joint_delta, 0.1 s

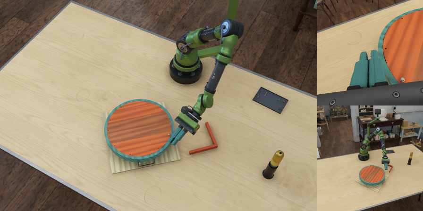R joints -35 40 -48 125 -116 32 -23, 434 -206 115, 45 -78 -43, -87 -50 0, 6. Camera 1132 -463 1468, -54 15 -83, 28 96 -1

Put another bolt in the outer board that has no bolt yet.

R506504500497487504509494
